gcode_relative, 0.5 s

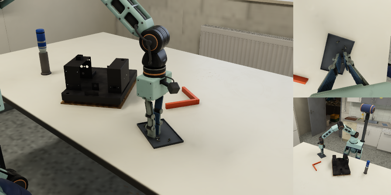R 410 -403 23, 0 0 -100, -99 -12 0, 12. Base. Camera -203 -953 514, 66 62 -42, 69 -73 0

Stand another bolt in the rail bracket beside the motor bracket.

G91 G1 X0.4 Y0.4 Z0.4 A0.0 B0.0 C0.0 S3.8
